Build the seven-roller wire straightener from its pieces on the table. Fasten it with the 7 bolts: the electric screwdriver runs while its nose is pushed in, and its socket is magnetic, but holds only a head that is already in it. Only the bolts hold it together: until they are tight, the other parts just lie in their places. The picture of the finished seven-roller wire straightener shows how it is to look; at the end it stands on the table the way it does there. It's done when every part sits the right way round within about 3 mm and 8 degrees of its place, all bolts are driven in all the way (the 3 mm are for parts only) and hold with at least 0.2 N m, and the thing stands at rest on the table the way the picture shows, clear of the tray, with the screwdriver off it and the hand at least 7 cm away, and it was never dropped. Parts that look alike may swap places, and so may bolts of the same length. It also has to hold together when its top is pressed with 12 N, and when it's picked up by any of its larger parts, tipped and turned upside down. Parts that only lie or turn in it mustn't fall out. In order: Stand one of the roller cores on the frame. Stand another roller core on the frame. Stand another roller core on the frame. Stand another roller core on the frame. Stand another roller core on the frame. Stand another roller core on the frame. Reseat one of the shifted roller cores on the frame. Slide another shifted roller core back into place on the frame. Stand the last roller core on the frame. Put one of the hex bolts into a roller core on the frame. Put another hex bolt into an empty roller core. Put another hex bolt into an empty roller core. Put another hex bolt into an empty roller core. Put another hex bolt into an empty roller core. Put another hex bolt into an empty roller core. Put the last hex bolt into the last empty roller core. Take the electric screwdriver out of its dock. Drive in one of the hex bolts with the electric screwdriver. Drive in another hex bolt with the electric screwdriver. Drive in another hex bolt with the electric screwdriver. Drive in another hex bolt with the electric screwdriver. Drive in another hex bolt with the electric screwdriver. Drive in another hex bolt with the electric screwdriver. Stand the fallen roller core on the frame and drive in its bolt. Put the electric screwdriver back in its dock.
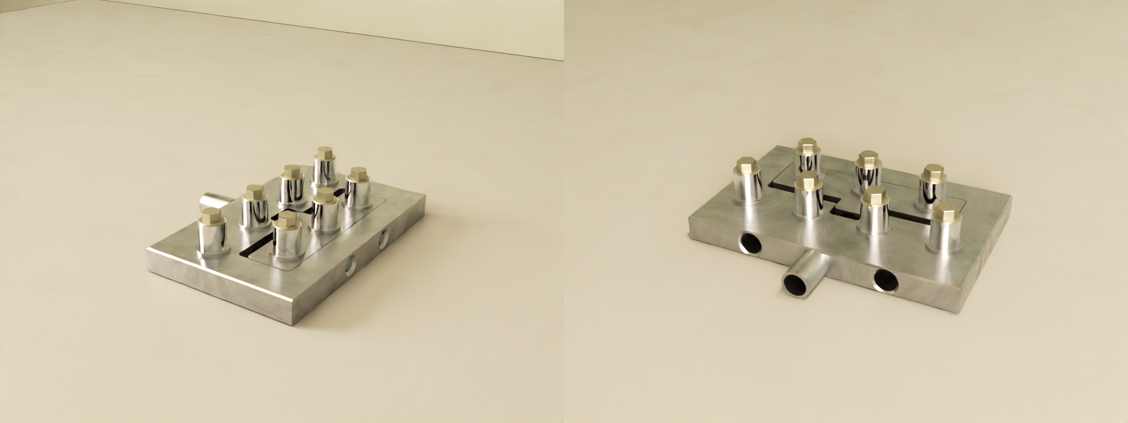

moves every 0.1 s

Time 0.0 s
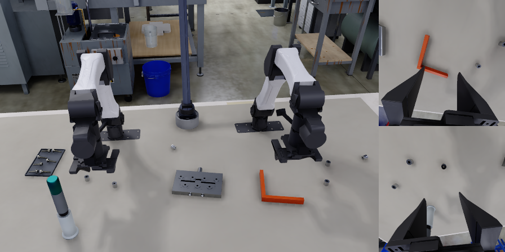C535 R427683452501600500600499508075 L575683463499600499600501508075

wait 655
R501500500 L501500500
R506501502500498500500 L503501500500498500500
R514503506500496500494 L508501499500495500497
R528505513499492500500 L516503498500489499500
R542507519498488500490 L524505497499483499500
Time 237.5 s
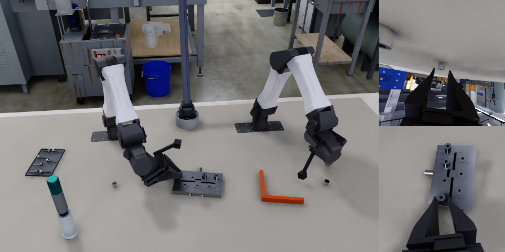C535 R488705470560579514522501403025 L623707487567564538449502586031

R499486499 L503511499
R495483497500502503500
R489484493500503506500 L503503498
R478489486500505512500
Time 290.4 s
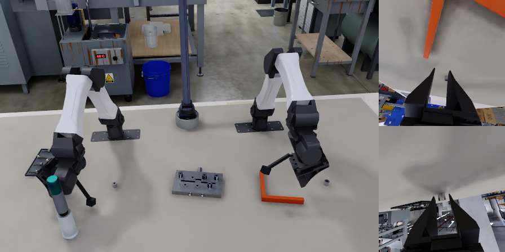C535 R383710455427565523478509403031 L587700452544590497494506600031

L564495520504495469500
L561495520504495469500
L556496519504496471500
L546500515503497476500
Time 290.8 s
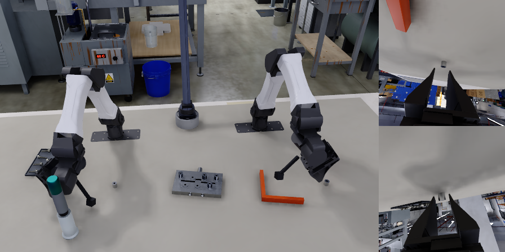C535 R383710455427565523478509403031 L605701460567574505489503599031

L535504510502498481500
L523506504500499487500
L514507500
L509506497
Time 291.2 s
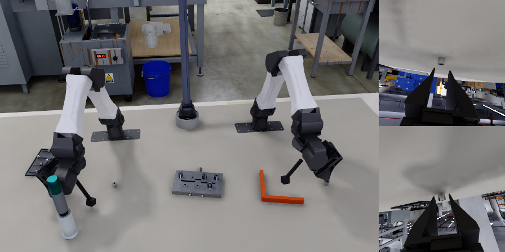C535 R383710455427565523478509403031 L612703463575565508488502599031

hold
L504502497499500497500
hold
hold
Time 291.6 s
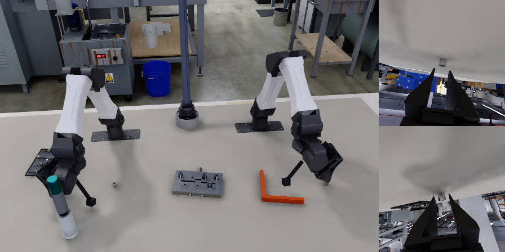C535 R383710455427565523478509403031 L612704462576564507488504599031

hold
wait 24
R498500500500500502495
hold
hold
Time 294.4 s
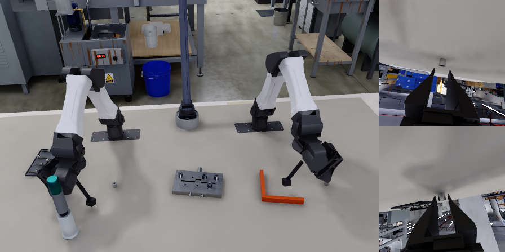C535 R383710455427565523478510403026 L612704462576564507488503599031

R498500500500500501495
hold
R498500500500500501495
hold
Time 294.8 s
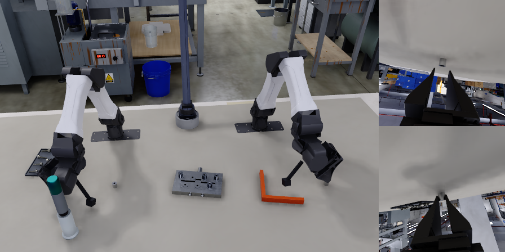C535 R383710455427565523478509403016 L612704462576564507488503599031

R498500500500500501495
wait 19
R499500499
hold
hold
hold
hold
hold
hold
hold
hold
hold
hold
hold
hold
hold
hold
hold
R498498500
R498496500
R498491500
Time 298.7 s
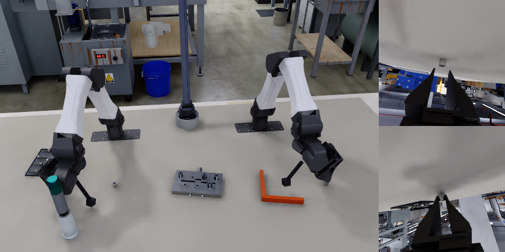C535 R383710455427565523477509403015 L612704462576564507488503599031

R499486500
R499481500501500500500
R500478501502500499500
R504480503504500495500
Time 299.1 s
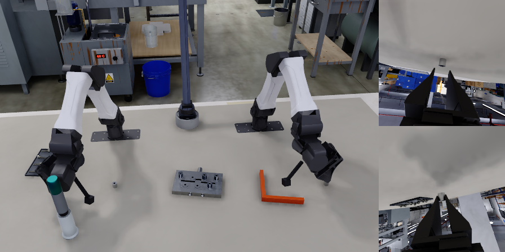C535 R383706454427565523477508403015 L612704462576564507488503599031

R509484506506500489500
R515490509508500483500
R521495510509499477500
R525499511510499473500
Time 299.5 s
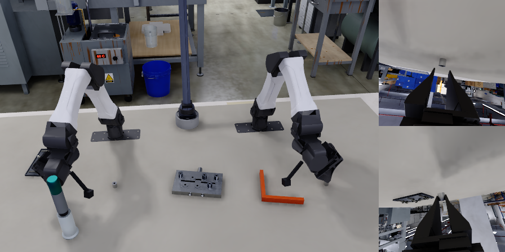C535 R385702454434571525478513403015 L612704462576564507488503599031

R527501511510499471500
R528503511510498469500
R529503512509498468500
R530502512507497468500
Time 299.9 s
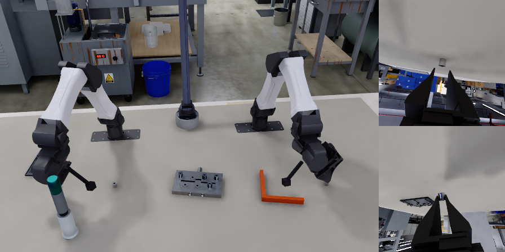C535 R391702456456584530484526405015 L612704462576564507488503599031

R530502511505497467500
R530501510503497467500
R530501508502496467500
R530500507500496468500
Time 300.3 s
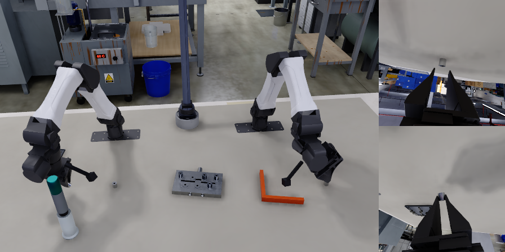C535 R397702459480593532493531405015 L612704462576564507488503599031

R530499507498496468500
R529498507497496468500
R529498507495496468500
R528496505493497469500
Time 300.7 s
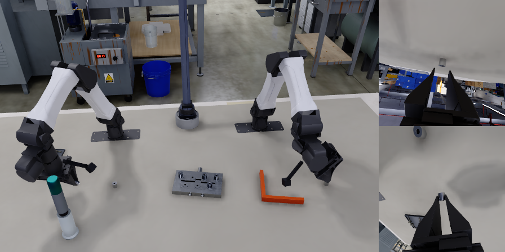C535 R403703461505595530503530405015 L612704462576564507488503599031

R527496505491497469500
R526495503488497470500
R525495502486498471500
R524496501485498472500
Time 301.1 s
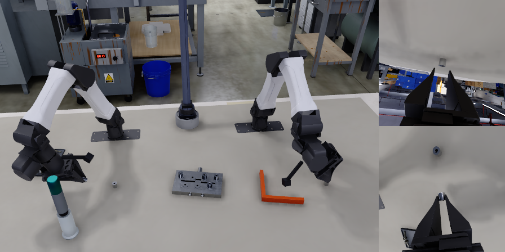C535 R409702464530592523510521403015 L612704462576564507488503599031

R523497500484499473500
R520501498484499477500
R516504497486499482500
R511507495488499487500
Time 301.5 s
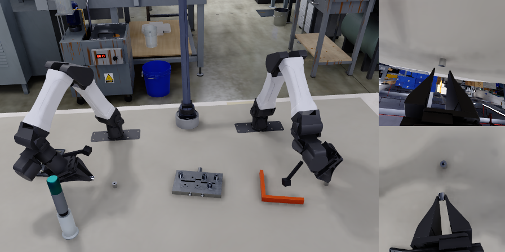C535 R415703466549586514513509401015 L612704462576564507488503599031

R506508493
R503508493
hold
R501504496
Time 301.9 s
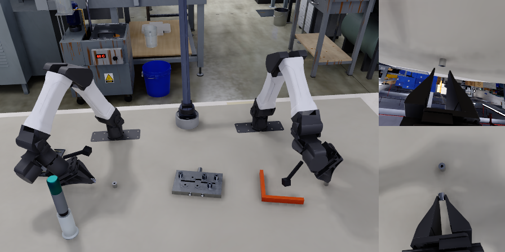C535 R415706465552585510514503401015 L612704462576564507488503599031

hold
hold
hold
hold
L502499499
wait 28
R502501498
R502503498
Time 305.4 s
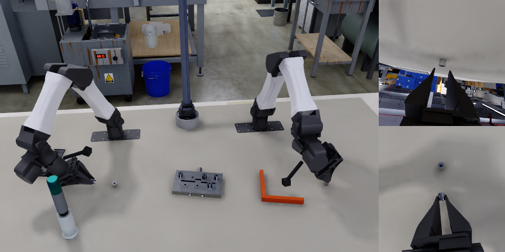C535 R415706464552585509514502401015 L612704462577564507488503599031

R503505498
R503507498
R503508497
R503507497
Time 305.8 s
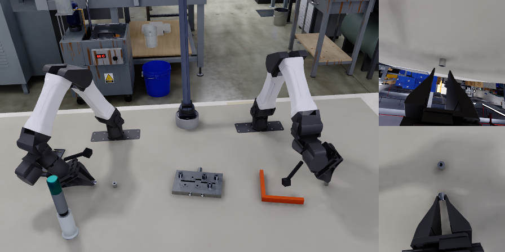C535 R416708465553585510514502401015 L612704462577564507488503599031

R503506496
hold
hold
R502502497
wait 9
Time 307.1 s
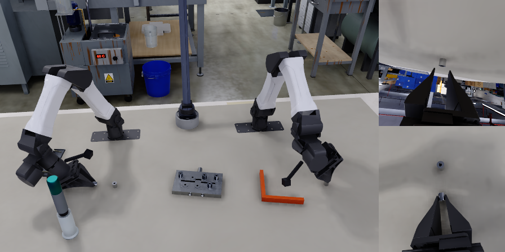C535 R416709464553584510515502401015 L612704462577564507488503599031

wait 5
R501502497499501500514
R501502497499501500504
hold
R501501498
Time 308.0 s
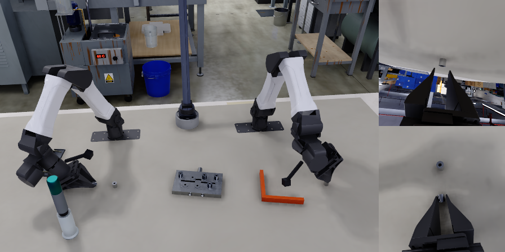C535 R416709464553585509515502401019 L612704462577564507488503599031

hold
hold
R501500498500501499512
hold
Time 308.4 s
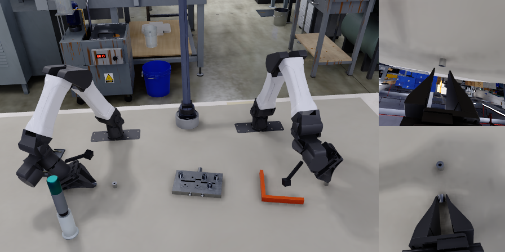C535 R416709464553585509515502401021 L612704462577564507488503599031

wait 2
R501499498
R501497498
R501493498
R501488498
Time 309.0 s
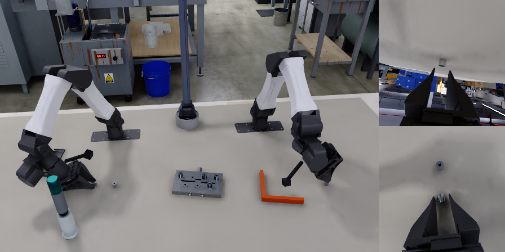C535 R416709464553585509514501401031 L612704462577564507488503599031

R501483499500500500500
R502479500501500501500
R502480502504499504500
R502483504508498509500
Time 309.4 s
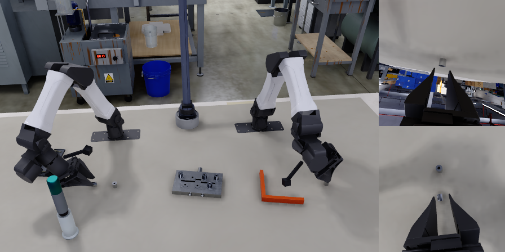C535 R417704463551586508515501401031 L612704462577564507488503599031

R500489505511497514500
R499494507514496519500
R497498508514496523500
R495499509514496526500
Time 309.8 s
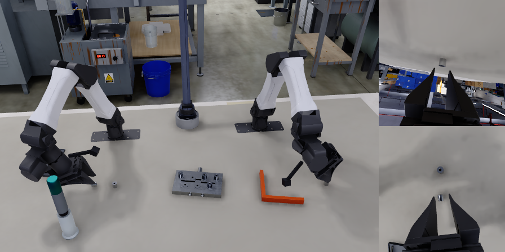C535 R418702463540590517519510402031 L612704462577564507488503599031

R494500509513497528500
R492499508511497530500
R491499507509498531500
R491499506506498531500
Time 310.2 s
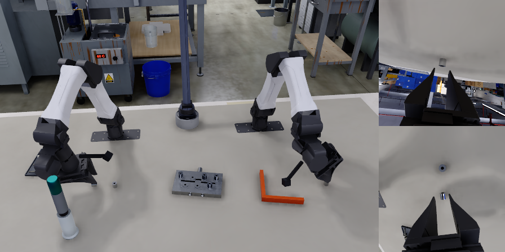C535 R418701464512595529520526406031 L612704462577564507488503599031

R490499505504498531500
R490499504502498532500
R490498503500498532500
R490498503497498532500
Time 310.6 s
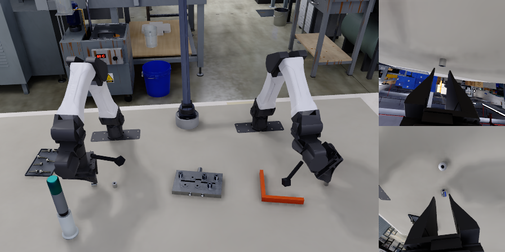C535 R418701465485594530517533407031 L612704462577564507488503599031

R489498502495498531500
R489497501493497531500
R489497498490497530500
R489497495488497529500
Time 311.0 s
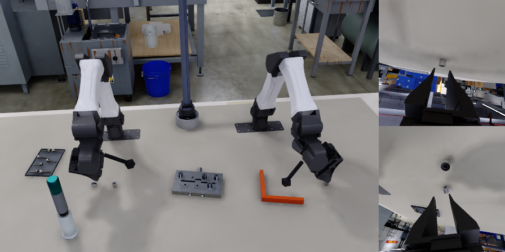C535 R417701467460588525513533406031 L612704462577564507488503599031

R490497494485497528500
R490496493483496528500
R491496492482496527500
R491497491481495525500
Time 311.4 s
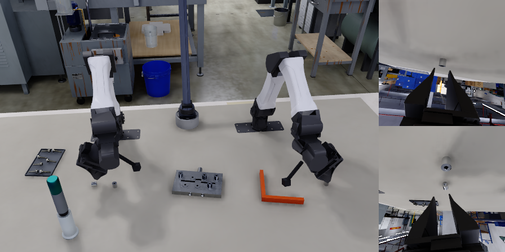C535 R417701467441580514512526404031 L612704462577564507488503599031

R492500491481496522500
R493504491483497518500
R494508490486498513500
R495510490
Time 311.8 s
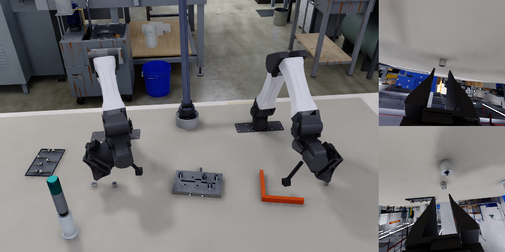C535 R416702467427569502513517402031 L612704462577564507488503599031

R496510491492500505500
R497508492
hold
hold
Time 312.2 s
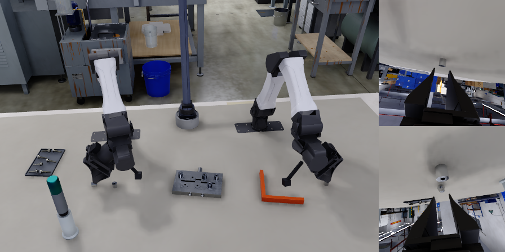C535 R415705465425566498513512402031 L612704462577564507488503599031

hold
hold
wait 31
R497502499
R496504499
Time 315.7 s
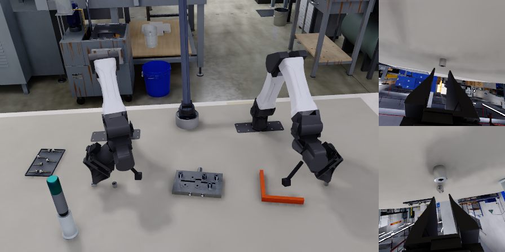C535 R415705465425566498513511401031 L612704462577564507488503599031

R495508499
R495511499
R496513498
R498513498
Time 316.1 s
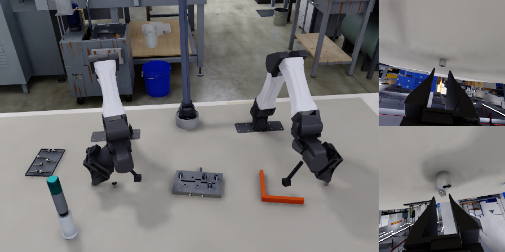C535 R414708466425566499512512401031 L612704462577564507488503599031

R499510497
hold
R499503496
hold
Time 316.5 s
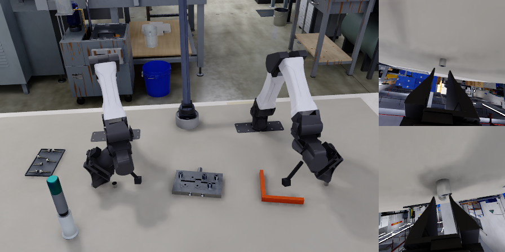C535 R414710466425566498512511401031 L612704462577564507488503599031

hold
hold
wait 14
R498500499500499501495
hold
